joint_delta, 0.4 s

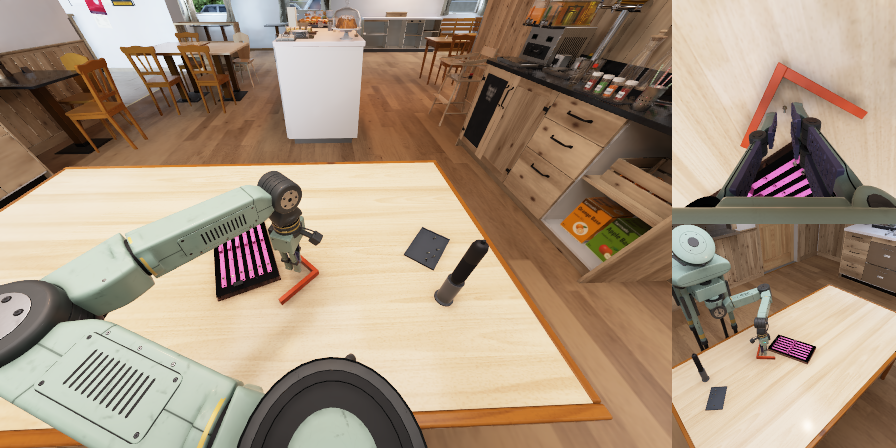R joints -77 97 88 124 83 87 62, 612 99 44, 1 0 -100, -95 32 -1, 18. Torso joints 595. Base. Head -2 45. Camera 237 -3 567, 71 -2 -71, -4 -100 0

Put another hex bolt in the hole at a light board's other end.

R497491509509517493563493
